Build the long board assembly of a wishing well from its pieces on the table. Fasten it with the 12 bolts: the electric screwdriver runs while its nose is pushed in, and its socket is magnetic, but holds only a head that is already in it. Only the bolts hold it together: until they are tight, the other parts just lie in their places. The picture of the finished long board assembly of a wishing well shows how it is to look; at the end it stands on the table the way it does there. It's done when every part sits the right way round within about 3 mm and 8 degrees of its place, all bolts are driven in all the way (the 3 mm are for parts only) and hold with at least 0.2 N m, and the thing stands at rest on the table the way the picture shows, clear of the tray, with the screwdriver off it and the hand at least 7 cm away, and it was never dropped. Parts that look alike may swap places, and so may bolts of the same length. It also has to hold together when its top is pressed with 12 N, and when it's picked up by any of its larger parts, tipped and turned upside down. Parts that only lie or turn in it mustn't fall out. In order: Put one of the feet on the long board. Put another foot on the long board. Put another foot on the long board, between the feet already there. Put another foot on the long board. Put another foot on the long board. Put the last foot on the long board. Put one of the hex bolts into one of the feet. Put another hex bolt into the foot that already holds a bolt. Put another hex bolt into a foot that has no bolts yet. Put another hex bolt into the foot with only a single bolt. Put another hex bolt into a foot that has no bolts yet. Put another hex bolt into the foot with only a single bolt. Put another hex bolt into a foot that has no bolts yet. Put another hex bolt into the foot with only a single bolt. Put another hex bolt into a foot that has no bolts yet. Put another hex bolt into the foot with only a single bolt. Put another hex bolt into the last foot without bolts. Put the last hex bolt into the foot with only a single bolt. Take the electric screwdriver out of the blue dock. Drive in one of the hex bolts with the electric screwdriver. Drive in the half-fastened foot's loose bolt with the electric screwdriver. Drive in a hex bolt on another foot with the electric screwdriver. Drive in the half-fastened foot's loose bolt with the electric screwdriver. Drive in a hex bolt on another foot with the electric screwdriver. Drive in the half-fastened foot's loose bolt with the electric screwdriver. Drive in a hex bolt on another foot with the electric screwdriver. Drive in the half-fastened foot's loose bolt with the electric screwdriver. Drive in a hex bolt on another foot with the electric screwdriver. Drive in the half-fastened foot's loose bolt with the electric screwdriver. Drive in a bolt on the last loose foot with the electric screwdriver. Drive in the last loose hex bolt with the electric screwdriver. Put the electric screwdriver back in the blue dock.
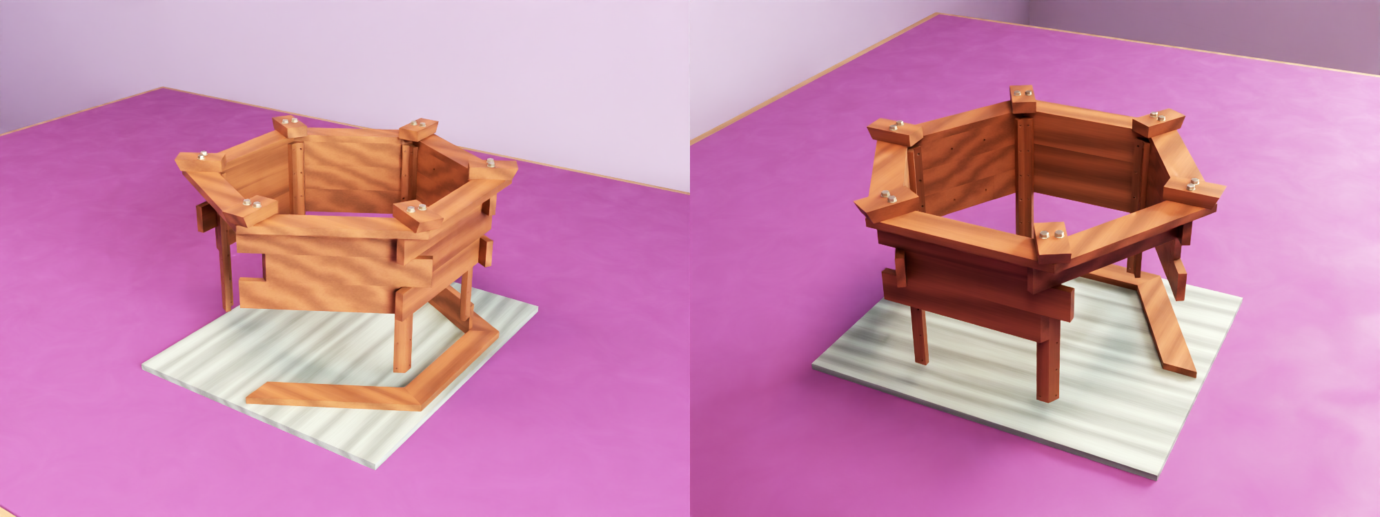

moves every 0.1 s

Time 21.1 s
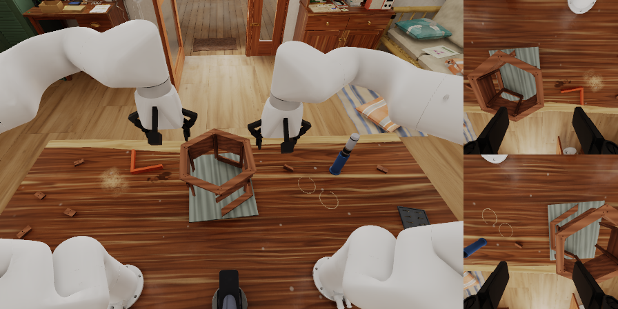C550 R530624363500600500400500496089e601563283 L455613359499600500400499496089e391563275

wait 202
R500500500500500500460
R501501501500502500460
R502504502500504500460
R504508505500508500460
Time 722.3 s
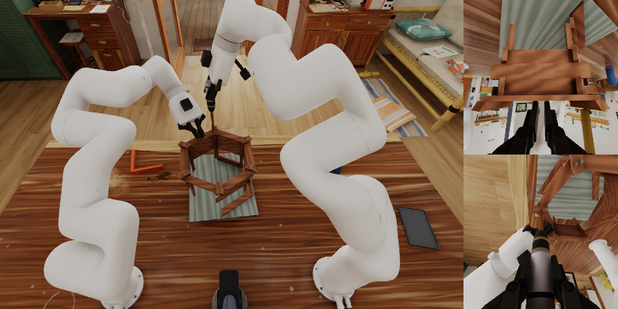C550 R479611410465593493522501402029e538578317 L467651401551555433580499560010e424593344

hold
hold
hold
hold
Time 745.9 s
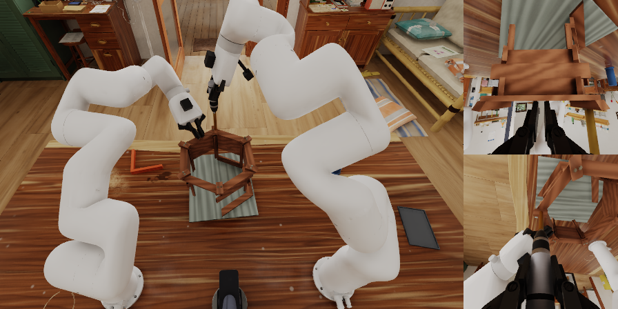C550 R482612410465593493522501402029e538577316 L467651401551555433580499560010e424593344

R500505500500499499500
R500503500500497499500
R500501500500495499500
R500499500500495500500
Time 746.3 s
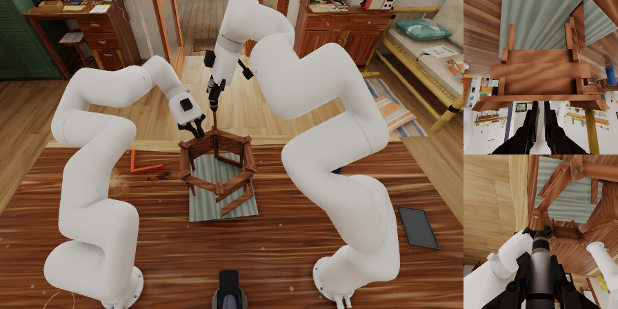C550 R482611410465594492526501403029e538577318 L467651401551555433580499560010e424593344

R500496500500496500500
R500491500
R500485500
R501481500
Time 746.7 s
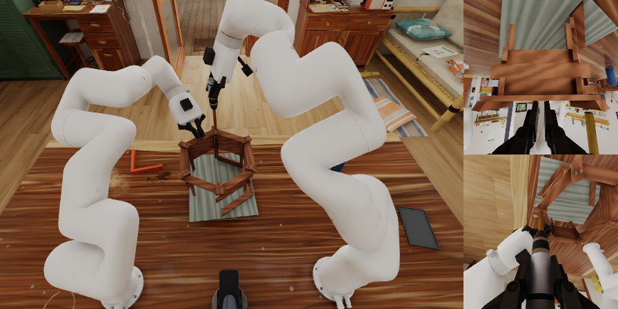C550 R482608410466594491529502404029e539578320 L467651401551554433580499560010e424593344

R501486501
R499490501
R504487498
R513482494499501500500
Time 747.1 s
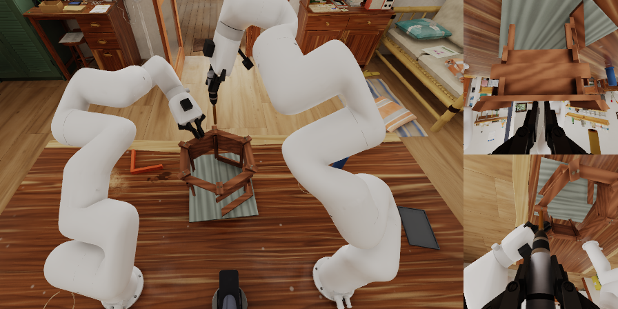C550 R482603410466594491529501404029e540579323 L467651401551554433580499560010e424593344

R526478489500502500500
R537482485500503500500e518475471
R543490481500503500500
R548495480500504499500
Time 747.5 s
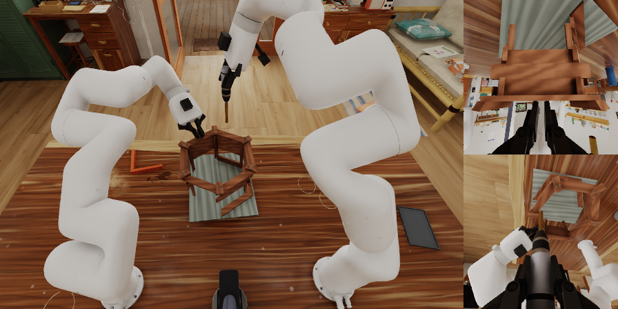C550 R496596404465593492525502403029e547570313 L467651401551554433580499559010e424593344

R542503482500503499500
R533512486500502499500
R519516491499501500500e526489485
R507513495
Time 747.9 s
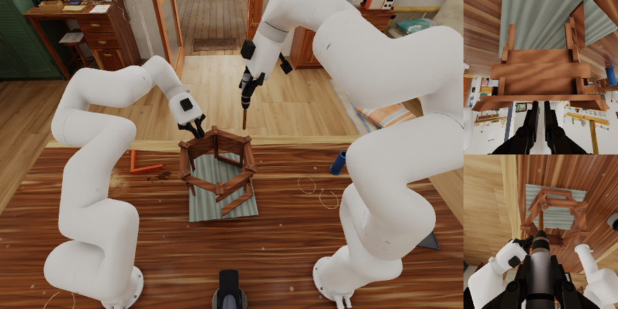C550 R509600399465593493522501402029e559563302 L467651401551554433580499559010e424593344

R501506498
R498502499500500499500
hold
hold
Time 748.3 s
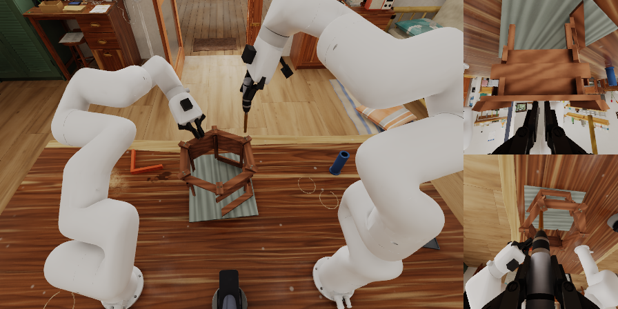C550 R510602398465594493522501402029e560562302 L467651401550554433580499559010e424593344

R500499500
hold
R500499500
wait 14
R500500500
R500502500
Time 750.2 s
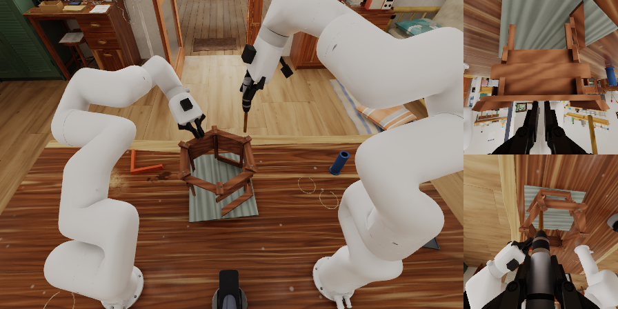C550 R509602398466594493522501402029e560562302 L467651401551554433580499559010e424593344

R500506500
R500511500
R500513501
R501512501
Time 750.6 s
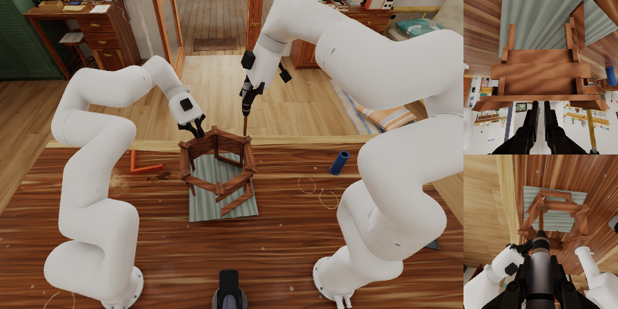C550 R509607398466594493522501402029e560562301 L467651401551554433580499559010e424593344

R501508501
R500506500
R500503500
R500502500
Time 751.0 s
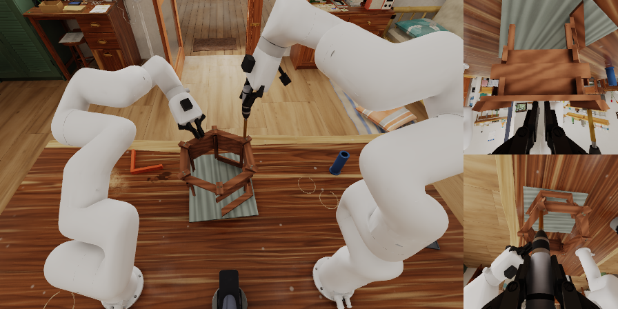C550 R510609398466594493522501402029e561562301 L467651401551554433580499559010e424593344

hold
hold
hold
hold
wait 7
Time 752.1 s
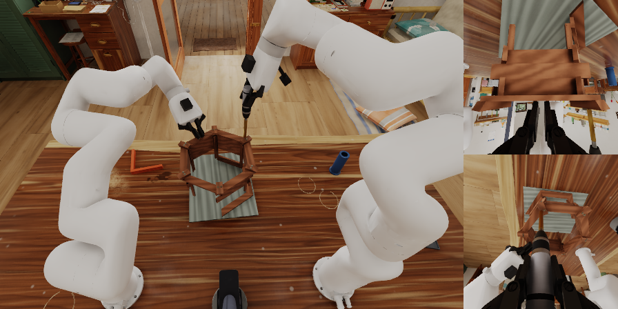C550 R510609398465594493522501402029e561562301 L467651401551555433580499559010e424593344

R500499500
R500497499
hold
R501498501
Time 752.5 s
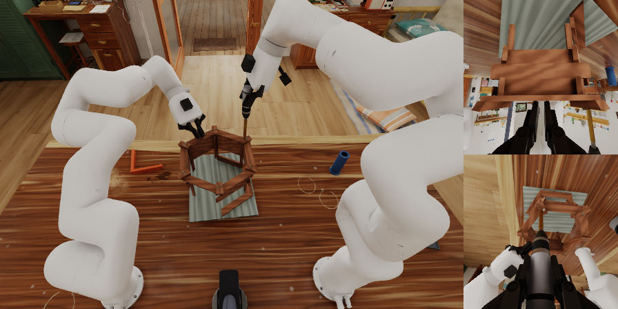C550 R510608398466594493522501402029e561562300 L467651401551554433580499559010e424593344

R501500501
R501501501
R500502500
R501502500
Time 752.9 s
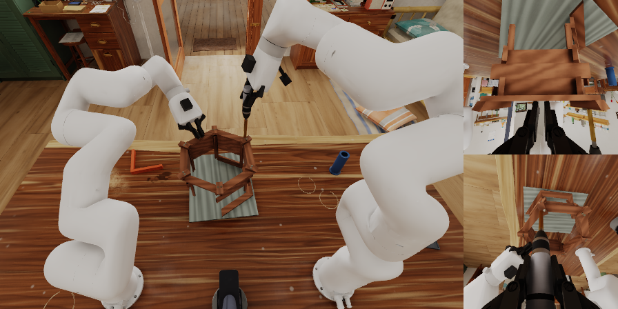C550 R510609398465594493522501402029e561562301 L467651401551554433580499559010e424593344

R501502500
hold
hold
hold
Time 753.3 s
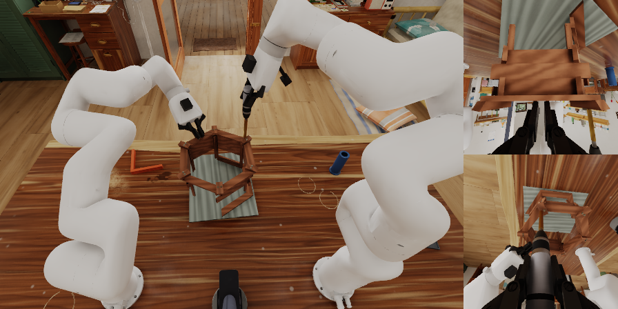C550 R510609398465593493522501402029e561562301 L467651401551554433580499559010e424593344

hold
hold
hold
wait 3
R500499500
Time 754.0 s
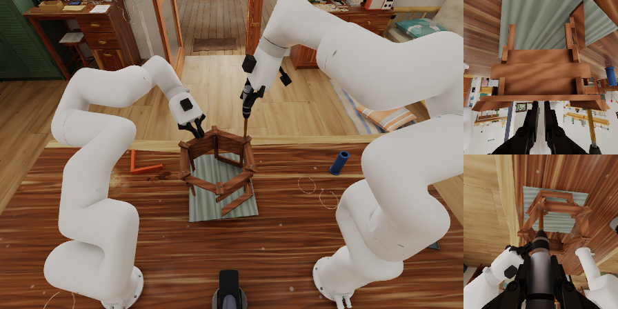C550 R510609398465593493522501402029e561562301 L467651401551554433580499559010e424593344

R500497501
hold
hold
R501500500
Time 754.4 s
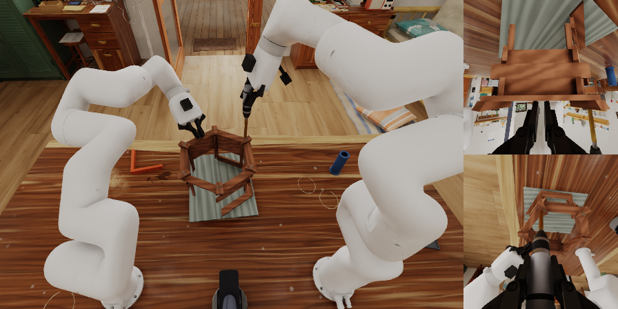C550 R510608398466594493522501402029e560562301 L467651401551554433580499560010e424593344

R500501500
R500502500
R500502500
R500502500
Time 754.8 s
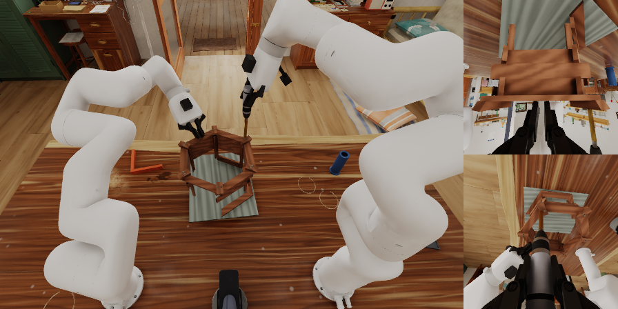C550 R510609398465594493522501402029e561562301 L467651401551554433580499560010e424593344

hold
hold
hold
hold
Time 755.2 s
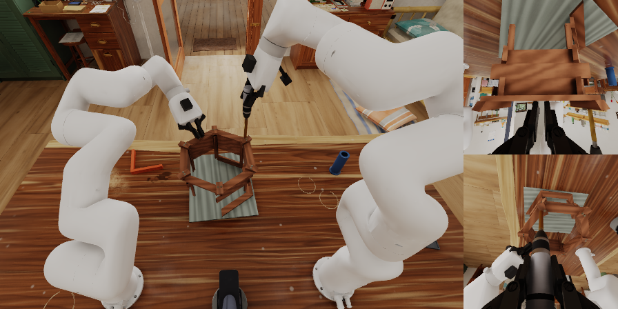C550 R510609399465594493522501402029e561562301 L467651401551555433580499560010e424593344

hold
hold
hold
hold
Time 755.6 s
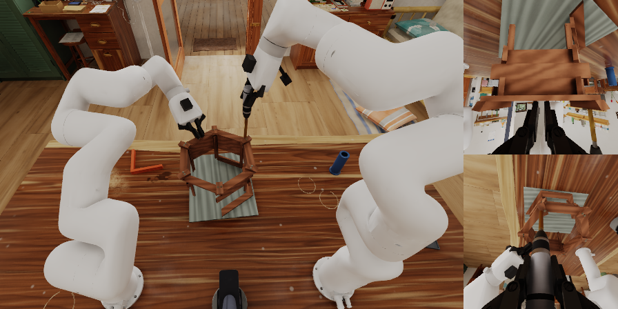C550 R510609399465594493522501402029e561562301 L467651401551555433580499560010e424593344

hold
R500503500
R500504499
R500506499
R500507500
R500507500
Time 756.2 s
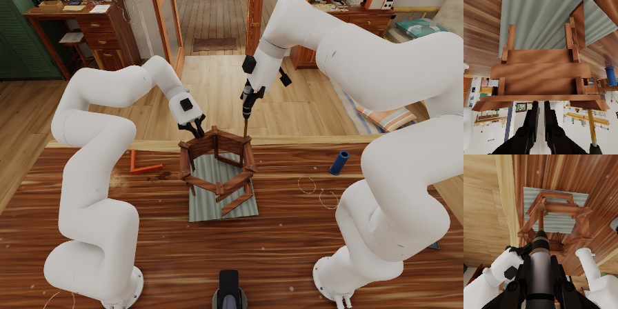C550 R510609398465593493522501402029e561562300 L467651401551555433580499560010e424593344

R499507500
R499507500
R499508501
hold
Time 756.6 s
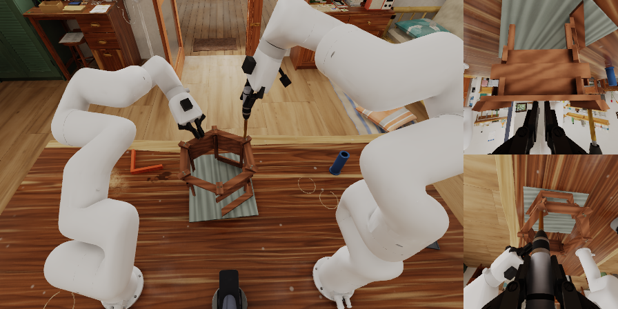C550 R510610398465593493522501402029e561562301 L467651401551555433580499560010e424593344

hold
hold
hold
R500506500
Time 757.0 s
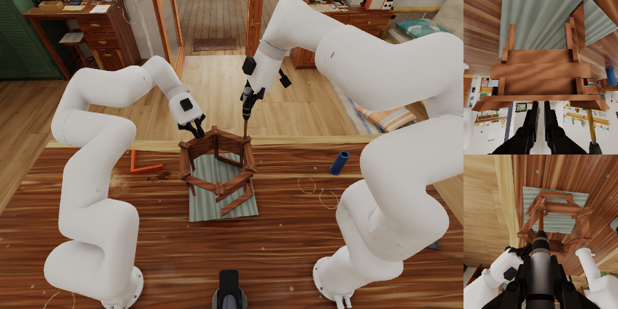C550 R510610398465593493522501402029e561562301 L467651401551555433580499560010e424593344

hold
hold
hold
hold
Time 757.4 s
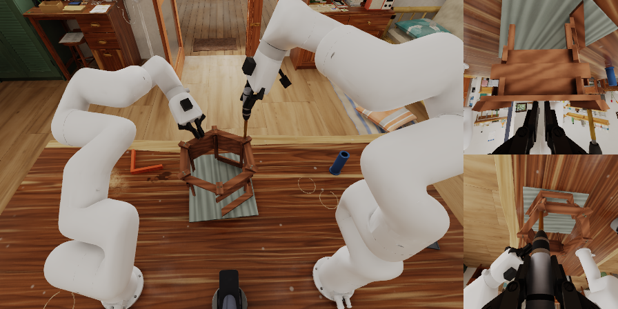C550 R510611398465593493522501402029e561562300 L467651401551555433580499560010e424593344

R500506500
hold
hold
hold
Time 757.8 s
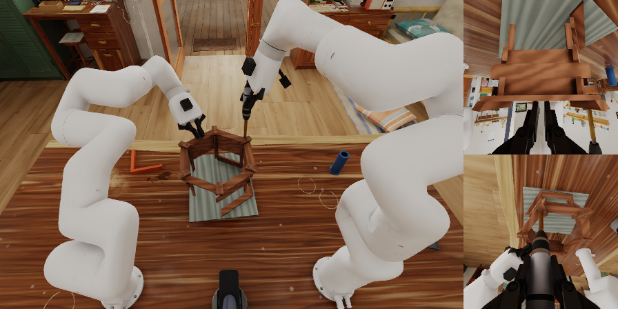C550 R510611398465593493522501402029e561562300 L467651401551555433580499560010e424593344

hold
hold
hold
hold
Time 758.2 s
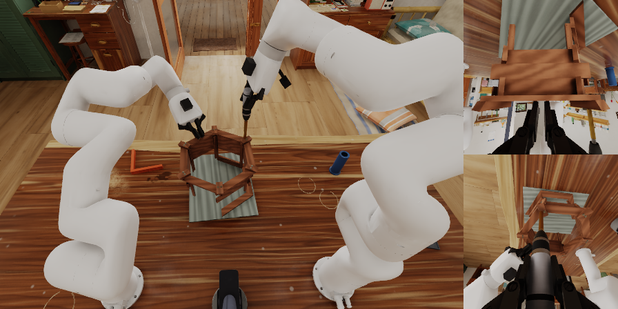C550 R510611398465593493522501402029e561562300 L467651401551555433580499560010e424593344

hold
R501506501
hold
hold
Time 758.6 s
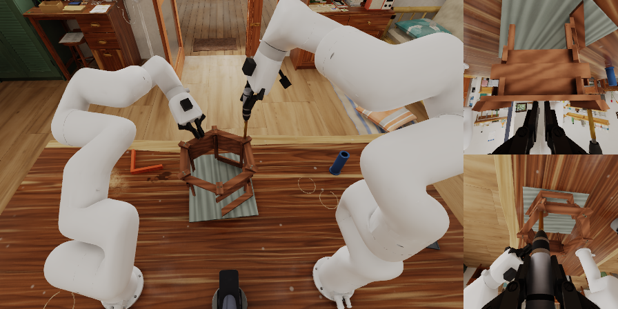C550 R510611398465593493522500402029e561562300 L467651401551555433580499560010e424593344

R500505500
hold
hold
hold
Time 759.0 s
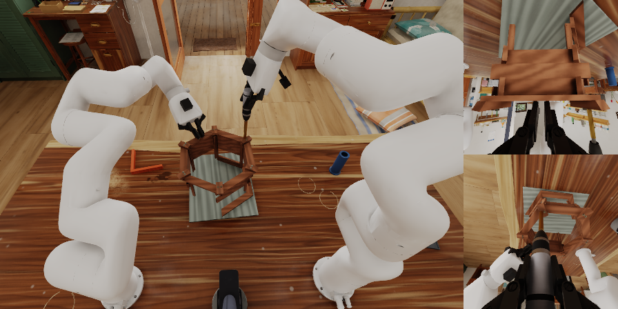C550 R510611398465593493522501402029e561562300 L467651401551555433580499560010e424593344

R500506500
hold
hold
hold
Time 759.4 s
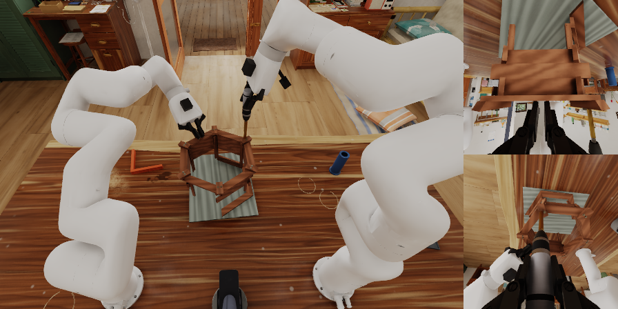C550 R510611398465593493522501402029e561562300 L467651401551555433580499560010e424593344

hold
hold
hold
hold
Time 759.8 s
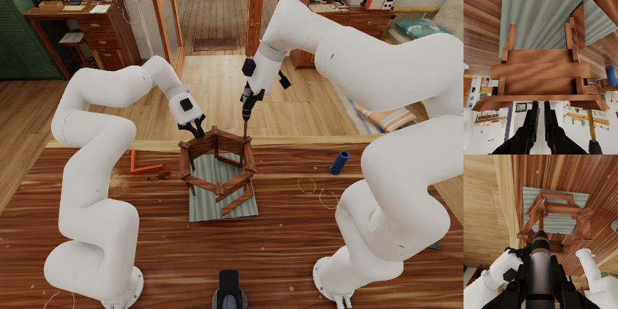C550 R510611398465593493522501402029e561562300 L467651401551555433580499560010e424593344

hold
hold
R500505500
hold
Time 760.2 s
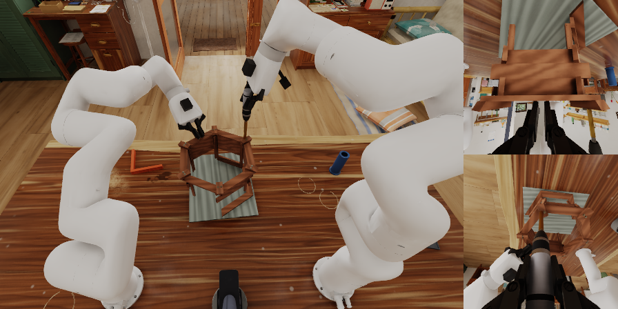C550 R510612398465593493522501402029e561562300 L467651401551555433580499560010e424593344

hold
R500505500
hold
R500506501
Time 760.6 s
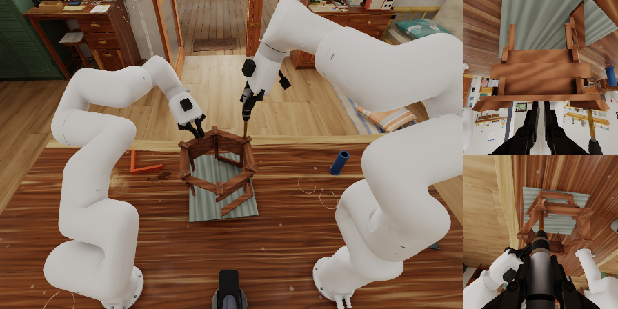C550 R510612398465593493523501403029e561562300 L467651401551555433580499560010e424593344

hold
hold
hold
hold
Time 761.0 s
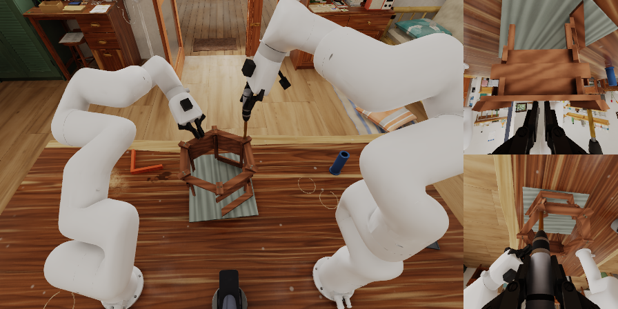C550 R510612398465593493522500402029e561562300 L467651401551555433580499560010e424593344

hold
hold
hold
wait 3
R501503500501498500500
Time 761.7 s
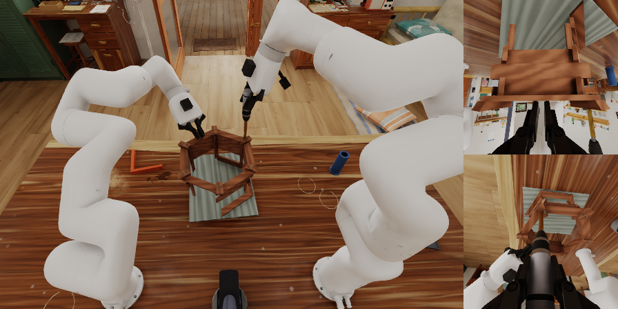C550 R510612398465593493522500402029e561562300 L467651401551555433580499560010e424593344

R501500500501496500500
R501498501500495499500
R500497501500495499500
R499493500
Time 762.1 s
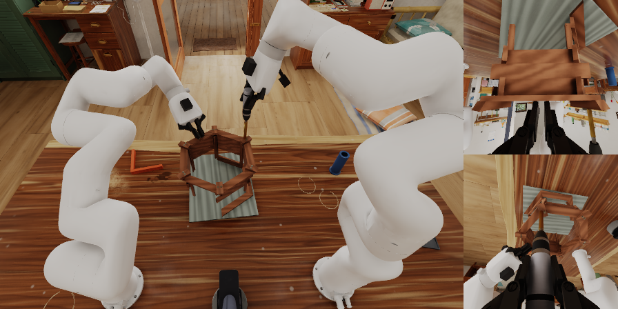C550 R510611398465593491528501404029e559563301 L467651401551554433580499560010e424593344

R500488500
R500484500
R500486500500499500500
R499488500
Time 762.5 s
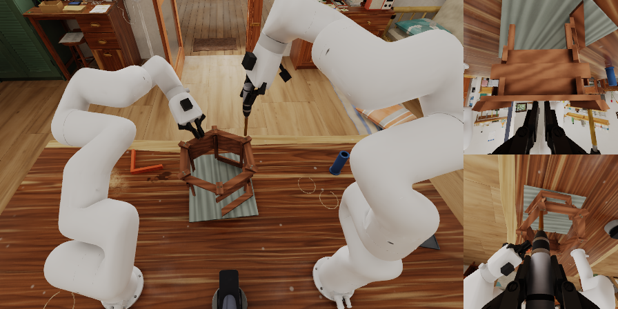C550 R510606398466594491529501404029e558563302 L467651401551554433580499560010e424593344

R499491500500500500500
R501492497500503500500
R504492495500505500500e517495495
R505492495500506500500
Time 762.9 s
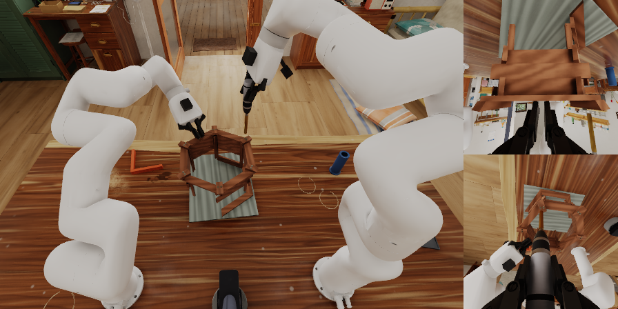C550 R510602397466594492526501403029e561562301 L467651401551554433580499560010e424593344

R503497496500504500500
R500499497500502500500
hold
hold
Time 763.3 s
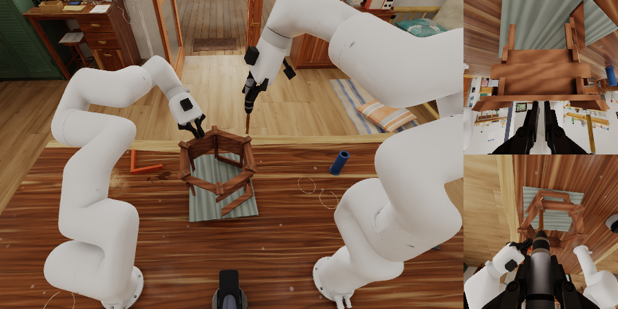C550 R511602396465594493522501402029e565561300 L467651401551554433580499559010e424593344

hold
R500499500
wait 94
R500500500
R500503500
R500508500
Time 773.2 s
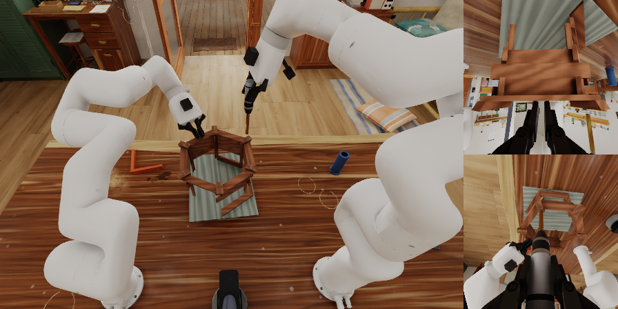C550 R511603396466594493522501402029e565561300 L467651401551554433580499560010e424593344

R500513499
R500514499
R500512500
R500507500e500500498
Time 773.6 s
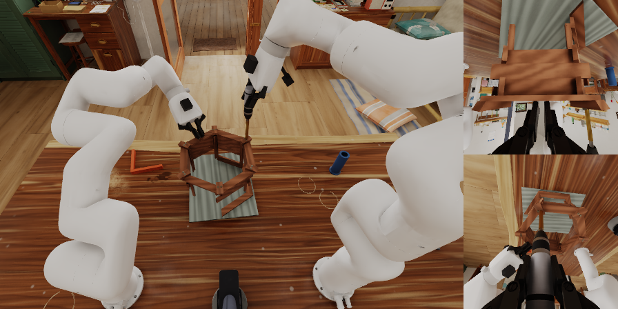C550 R511608396466594493522501402029e569560300 L467651401551554433580499560010e424593344

R500504500
R499502500e492501497
R500502500
Re492501497
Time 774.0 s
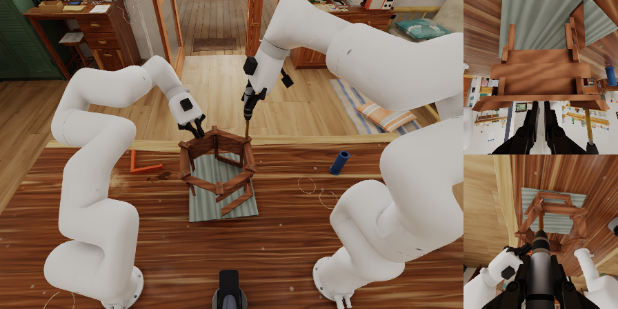C550 R511609396466594493522501402029e566561299 L467651401551554433580499560010e424593344

R501501500
hold
hold
hold
